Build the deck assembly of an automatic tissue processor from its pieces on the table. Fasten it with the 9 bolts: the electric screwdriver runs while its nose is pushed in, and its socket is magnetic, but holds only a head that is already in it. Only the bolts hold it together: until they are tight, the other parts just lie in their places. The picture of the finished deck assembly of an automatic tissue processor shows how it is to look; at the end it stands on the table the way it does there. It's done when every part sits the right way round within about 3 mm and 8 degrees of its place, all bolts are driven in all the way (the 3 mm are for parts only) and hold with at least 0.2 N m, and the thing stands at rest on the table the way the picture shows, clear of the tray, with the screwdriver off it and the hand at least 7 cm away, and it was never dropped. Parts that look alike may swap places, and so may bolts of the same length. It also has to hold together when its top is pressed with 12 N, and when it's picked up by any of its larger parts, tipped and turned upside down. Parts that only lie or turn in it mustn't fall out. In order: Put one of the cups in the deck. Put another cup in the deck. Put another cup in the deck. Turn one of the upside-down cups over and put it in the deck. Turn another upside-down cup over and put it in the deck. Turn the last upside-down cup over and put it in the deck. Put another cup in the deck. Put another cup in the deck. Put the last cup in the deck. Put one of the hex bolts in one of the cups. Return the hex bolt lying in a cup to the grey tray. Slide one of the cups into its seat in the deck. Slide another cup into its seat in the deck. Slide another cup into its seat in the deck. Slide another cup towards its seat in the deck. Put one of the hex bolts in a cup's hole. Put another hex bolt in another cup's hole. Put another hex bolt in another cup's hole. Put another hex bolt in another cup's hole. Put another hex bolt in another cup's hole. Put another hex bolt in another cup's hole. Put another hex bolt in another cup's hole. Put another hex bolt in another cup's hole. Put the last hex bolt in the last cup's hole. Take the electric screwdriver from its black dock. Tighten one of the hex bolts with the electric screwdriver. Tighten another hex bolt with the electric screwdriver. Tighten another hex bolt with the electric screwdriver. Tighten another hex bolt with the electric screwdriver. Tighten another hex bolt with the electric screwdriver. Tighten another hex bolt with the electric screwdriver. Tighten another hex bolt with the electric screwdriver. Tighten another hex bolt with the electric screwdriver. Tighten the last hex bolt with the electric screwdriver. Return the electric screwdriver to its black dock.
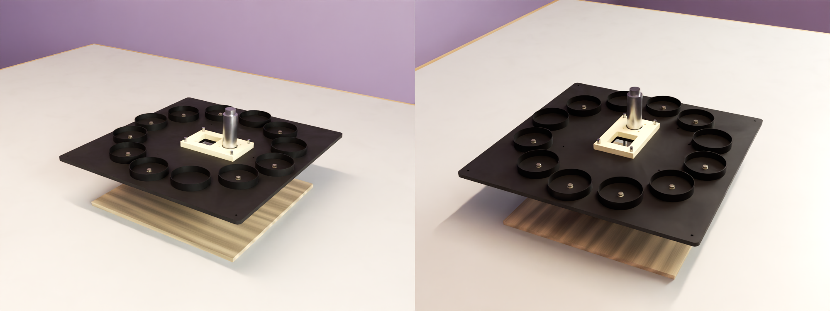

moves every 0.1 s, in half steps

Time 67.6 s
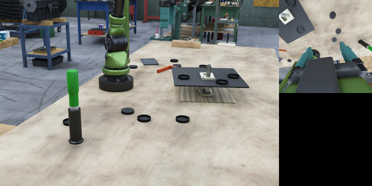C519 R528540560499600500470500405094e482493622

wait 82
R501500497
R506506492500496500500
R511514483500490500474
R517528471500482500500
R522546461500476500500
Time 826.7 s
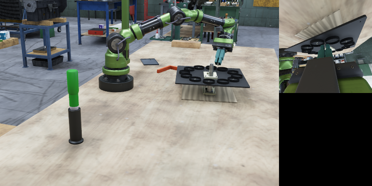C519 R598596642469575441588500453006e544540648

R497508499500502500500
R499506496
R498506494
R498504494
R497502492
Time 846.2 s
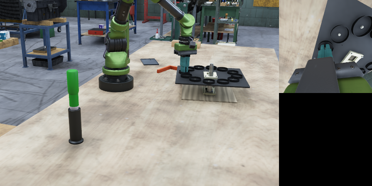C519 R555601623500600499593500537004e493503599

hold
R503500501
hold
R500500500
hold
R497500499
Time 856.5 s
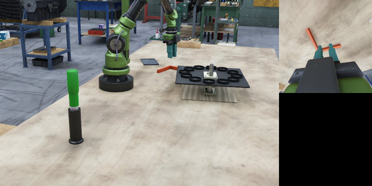C519 R547602703507600501434505425023e514504640

R475520600502424493500
R473520600504422492500e537536546
R472518598503422490500
R470516597505424490500
R467516596508424491500
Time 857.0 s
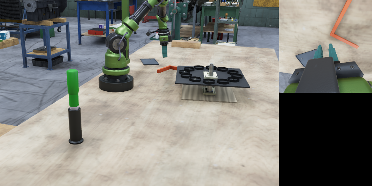C519 R540607728511599509496509401023e523514654

R465518595506426492500
R463520595504430492500e518550557
R459520596501434496500
R458520595497438497500
R460518592492442496500
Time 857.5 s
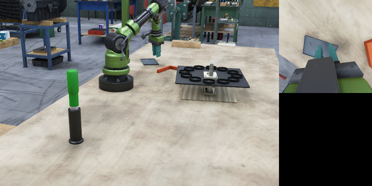C519 R529612754507598516558509419023e526528672

R467518588490448495500e479572586
R473520575489460498500e477576575
R479524556490472497500e484576558
R486522534495482498500e495564534
R497518516
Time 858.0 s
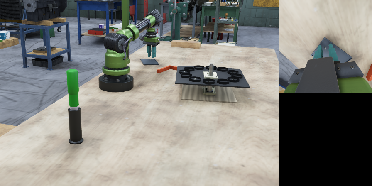C519 R522619772505600508583501444023e521547690

R502510506499498498500e504520505
hold
hold
R500500500
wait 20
R500500500500500500491
R500502500
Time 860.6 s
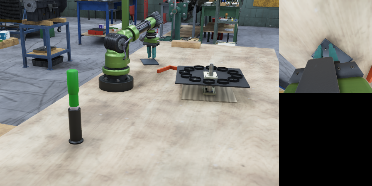C519 R522620773506599508583500444023e521550691

R500506500500502500500
R500510500
R500510500500502500500
R501508502
R501508502
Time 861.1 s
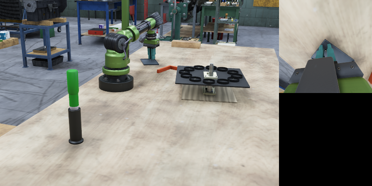C519 R522622773506599508582500443014e521551691

hold
R500502500
R500502500500500500485
hold
hold
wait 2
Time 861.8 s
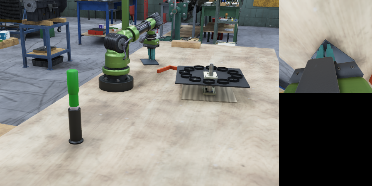C519 R522623773506599508582500443006e521551692

hold
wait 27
R500500500
R500496500
R500492500
R500486500
